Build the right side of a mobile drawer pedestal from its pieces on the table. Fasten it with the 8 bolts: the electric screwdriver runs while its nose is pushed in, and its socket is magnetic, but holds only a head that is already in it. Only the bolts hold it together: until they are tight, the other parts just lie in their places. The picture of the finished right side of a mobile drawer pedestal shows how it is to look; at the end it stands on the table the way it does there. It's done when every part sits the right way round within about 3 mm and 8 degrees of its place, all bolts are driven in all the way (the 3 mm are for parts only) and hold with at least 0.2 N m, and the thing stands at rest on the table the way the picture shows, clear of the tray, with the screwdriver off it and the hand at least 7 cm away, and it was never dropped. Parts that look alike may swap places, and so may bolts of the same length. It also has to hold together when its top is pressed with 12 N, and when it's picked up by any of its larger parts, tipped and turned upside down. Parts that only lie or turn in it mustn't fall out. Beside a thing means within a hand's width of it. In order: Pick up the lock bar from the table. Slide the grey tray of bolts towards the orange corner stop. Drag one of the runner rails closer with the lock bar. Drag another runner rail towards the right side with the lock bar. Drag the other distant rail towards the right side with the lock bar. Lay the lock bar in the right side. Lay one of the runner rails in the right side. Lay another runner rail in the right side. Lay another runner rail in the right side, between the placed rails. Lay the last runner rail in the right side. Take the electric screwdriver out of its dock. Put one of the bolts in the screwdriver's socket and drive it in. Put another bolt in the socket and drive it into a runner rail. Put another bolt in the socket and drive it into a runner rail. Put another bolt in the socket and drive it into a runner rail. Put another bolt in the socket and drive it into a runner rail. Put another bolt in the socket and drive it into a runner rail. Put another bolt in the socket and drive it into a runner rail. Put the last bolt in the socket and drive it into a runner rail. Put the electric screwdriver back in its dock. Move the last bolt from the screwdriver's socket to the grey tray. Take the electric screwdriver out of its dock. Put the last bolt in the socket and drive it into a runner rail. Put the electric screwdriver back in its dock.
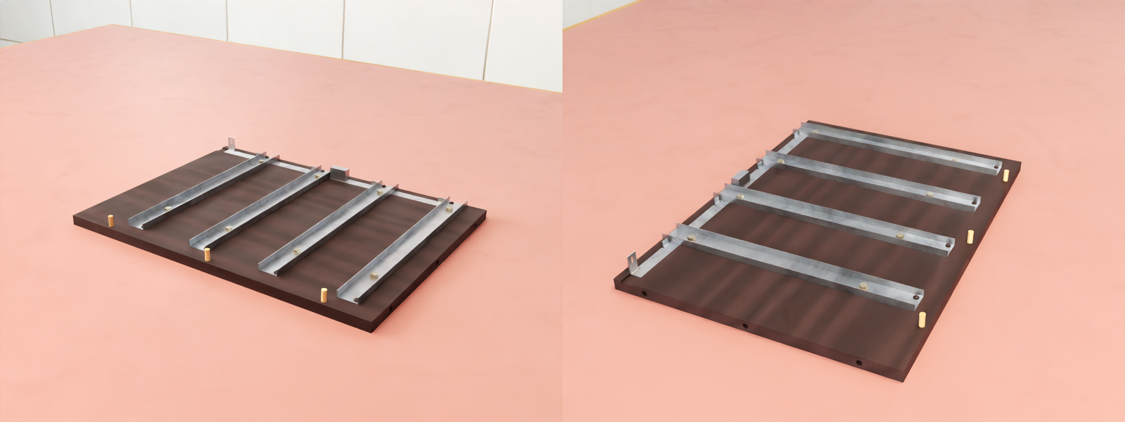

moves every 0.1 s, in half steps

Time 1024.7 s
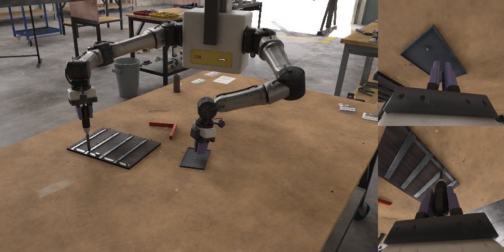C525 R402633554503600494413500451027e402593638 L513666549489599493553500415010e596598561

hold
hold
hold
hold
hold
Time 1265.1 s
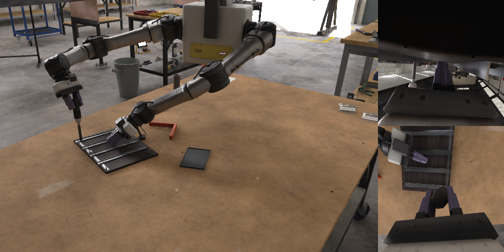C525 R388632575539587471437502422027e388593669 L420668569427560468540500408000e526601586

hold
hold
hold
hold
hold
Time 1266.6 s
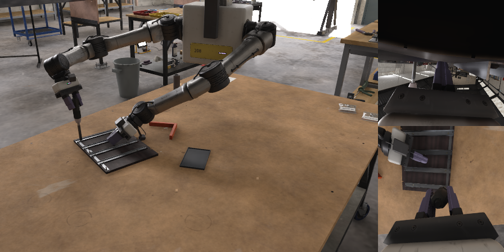C525 R388632575540587472437503422027e388593668 L420668569427560468540500408000e526601586

R501504503 L506526505
hold
hold
hold
hold
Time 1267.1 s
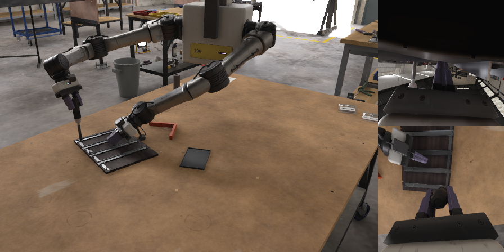C525 R388632575540587472437503422027e388593668 L420668569427560468540500408000e526601586

hold
hold
hold
hold
hold
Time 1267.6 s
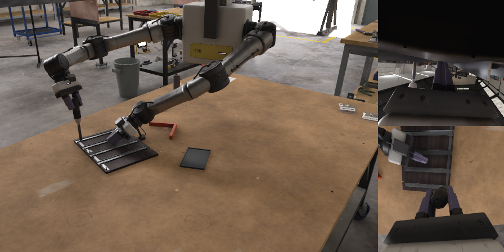C525 R388632575540587471437503422027e388593668 L420668569427560468540500408000e526601586

hold
hold
hold
hold
hold
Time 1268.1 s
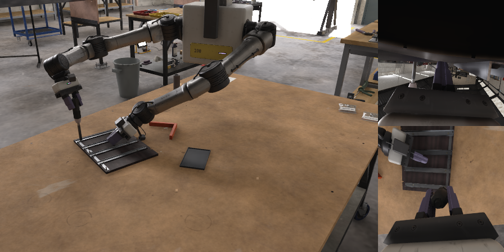C525 R388632575540587471437503422027e388593668 L420668569427560468540500408000e526601586

hold
hold
R501504503497500501500
R500504500498500499500
R499504497500500500500
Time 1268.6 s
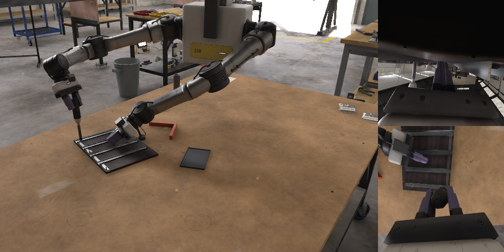C525 R387632575540587472437504422027e388593667 L420668569427560468540500408000e526601586

R498506495501500498500
R497506496501500498500
R497504496501500498500
hold
hold
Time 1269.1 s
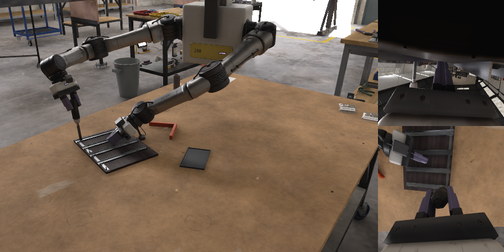C525 R386632573542587475438508422027e390593664 L420668569427560468540500408000e526601586

hold
hold
hold
hold
hold
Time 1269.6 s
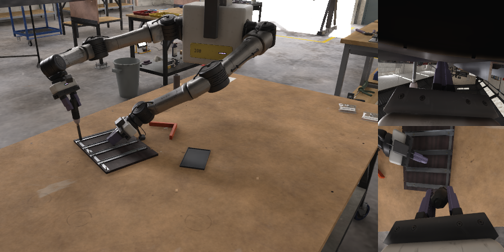C525 R386632573542587475438508422027e389593664 L420668569427560468540500408000e526601586

hold
hold
hold
hold
hold
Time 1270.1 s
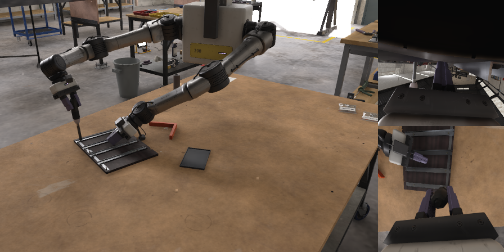C525 R386632573542587475438508422027e389593664 L420668569427560468540500408000e526601586

hold
hold
hold
hold
R499504497500502500500
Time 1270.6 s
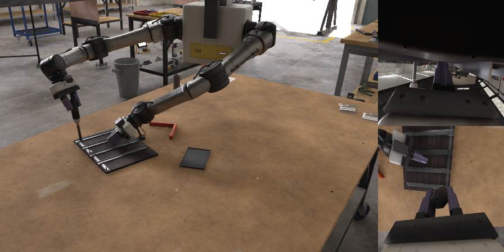C525 R386632573542587475438508422027e389593664 L420668569427560468540500408000e526601586

R497506496501500498500
R498506495502500496500
R498504495
R498504495504502497500
hold
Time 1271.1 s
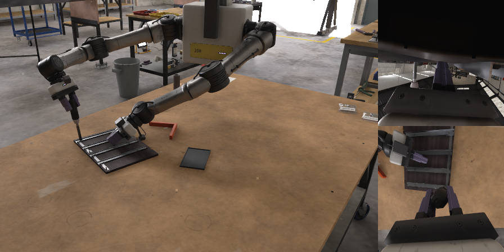C525 R386632572544587477438511422027e391593661 L420668569427560468540500408000e526601586

R499506497
hold
hold
R499504497
hold
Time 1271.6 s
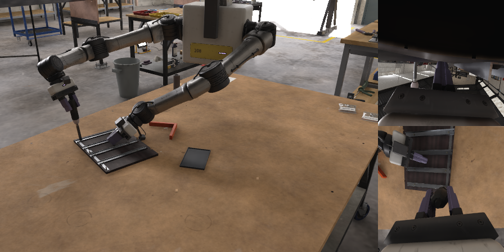C525 R386633572544587477438511422027e391593661 L420668569427560468540500408000e526601586

hold
hold
hold
hold
hold
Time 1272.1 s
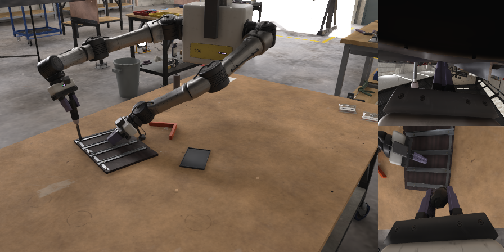C525 R386633572544587478438511422027e391593660 L420668569427560468540500408000e526601586

hold
hold
hold
hold
hold
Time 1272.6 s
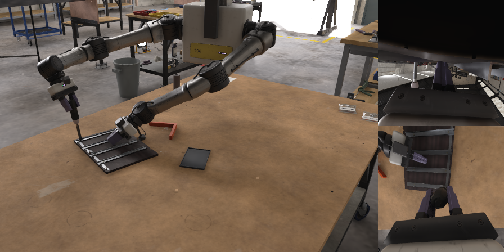C525 R386633572544587478438511422027e391593660 L420668569427560468540500408000e526601586

hold
hold
hold
hold
hold
